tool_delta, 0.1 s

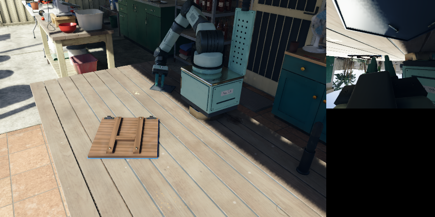R -21 664 1474, -4 59 -81, 98 17 8, 24. Camera 729, 0 49 87, 100 0 0

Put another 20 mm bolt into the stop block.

R521540468497493513500
